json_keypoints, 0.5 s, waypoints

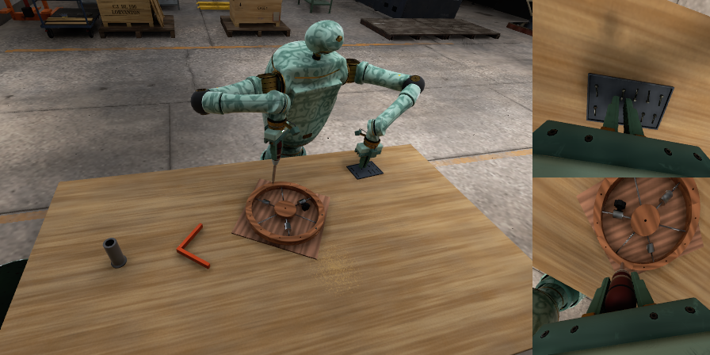R 396 -351 959, 8 5 -100, 50 -87 0, 35. L 464 108 789, 0 0 -100, 23 97 0, 9. Base. Camera 1128 -873 1631, -62 41 -66, 50 86 6
{"right": {"points": [385.8, -356.8, 1078.3, 382.0, -327.1, 958.9, 409.2, -374.6, 958.7]}, "left": {"points": [463.5, 107.9, 908.6, 467.0, 122.4, 788.7, 460.1, 93.7, 788.6]}, "base": [0.0, 0.0, 0.000]}

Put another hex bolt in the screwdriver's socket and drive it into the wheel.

{"right": {"points": [386.6, -356.9, 1072.3, 385.4, -331.5, 952.9, 407.5, -370.3, 952.8]}, "left": {"points": [463.3, 108.6, 905.1, 466.7, 123.2, 785.1, 459.9, 94.3, 785.1]}}
